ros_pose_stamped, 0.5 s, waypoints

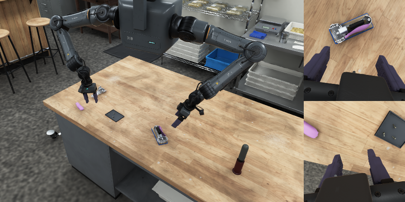R 205 -314 117, -1 11 -99, -37 92 11, 52. L 171 268 146, 7 -46 -89, -99 -15 0, 94. Base. Camera 1221 581 1077, -73 -33 -59, -42 91 2
right_pose: {position: {x: 0.2052, y: -0.3143, z: 0.1172}, orientation: {x: -0.190, y: 0.980, z: 0.056, w: 0.007}}
right_gripper: {position: 0.0521}
left_pose: {position: {x: 0.1708, y: 0.2682, z: 0.1463}, orientation: {x: 0.738, y: -0.631, z: 0.181, w: 0.156}}
left_gripper: {position: 0.0940}
base: {forward: 0.0000, left: 0.0000, turn_left: 0.000}

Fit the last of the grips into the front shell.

right_pose: {position: {x: 0.1962, y: -0.4162, z: 0.0902}, orientation: {x: -0.482, y: 0.876, z: 0.007, w: 0.001}}
left_pose: {position: {x: 0.1710, y: 0.2681, z: 0.1463}, orientation: {x: 0.738, y: -0.631, z: 0.181, w: 0.156}}
base: {forward: -0.0002, left: 0.0000, turn_left: 0.000}
